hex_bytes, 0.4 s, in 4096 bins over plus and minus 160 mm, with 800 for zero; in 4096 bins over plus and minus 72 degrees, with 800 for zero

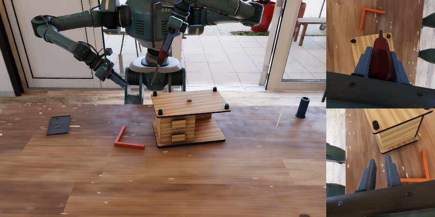R -173 524 1055, 74 67 -1, 0 0 -100, 18. L 14 356 1038, -36 93 -7, 19 14 97, 31. Base. Camera 753, 0 53 85, 100 0 0

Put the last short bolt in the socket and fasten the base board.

4FB83F5898586C679BD6056B6FC77981E6F84CBFFF800800800
